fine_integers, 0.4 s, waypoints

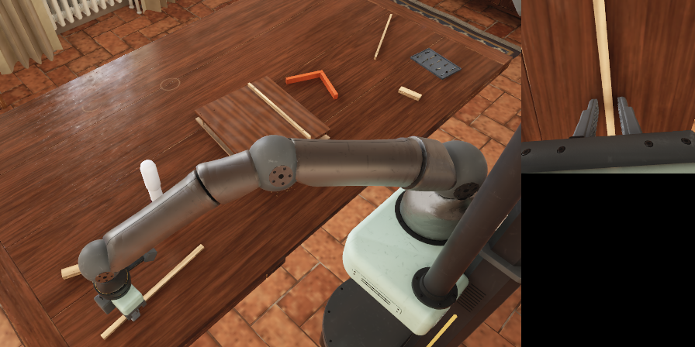R 364 627 15, 0 0 -100, -99 -12 0, 27. Base. Camera -122 673 963, 47 -43 -77, -67 -74 0
36356,62666,1537,-23458,20894,-2,2731,0,0,0

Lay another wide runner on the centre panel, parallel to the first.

36309,62665,1340,-23365,20992,-4,31,0,0,0
